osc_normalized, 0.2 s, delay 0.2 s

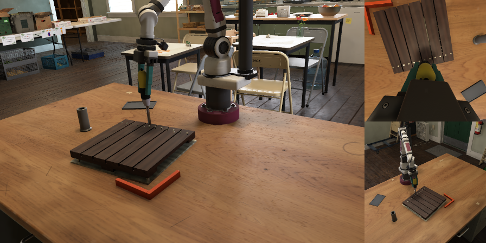R 304 -106 187, 18 -4 -98, -17 -99 0, 33. Camera 1049 673 506, -71 -59 -38, -62 78 -7

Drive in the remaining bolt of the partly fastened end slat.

[0.002, 0.002, -0.022, 0.000, 0.000, 0.000, 1.00]
